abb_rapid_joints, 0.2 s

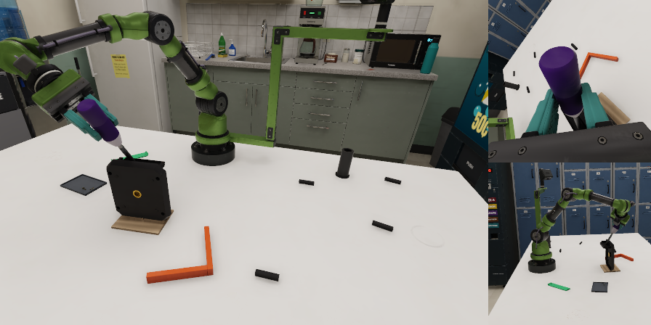R joints 20 36 -12 70 5 132 47, 454 -59 272, 2 81 -58, 80 -36 -48, 35. Camera 877 353 468, -86 -22 -47, -26 96 3
MoveAbsJ [20.4,35.6,-12.1,70.1,5.3,132.0,47.1], vmax, fine, tool0;
g_MoveTo 35.4;

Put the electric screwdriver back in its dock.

MoveAbsJ [20.5,35.6,-12.0,69.8,5.2,132.4,47.1], vmax, fine, tool0;
g_MoveTo 25.4;
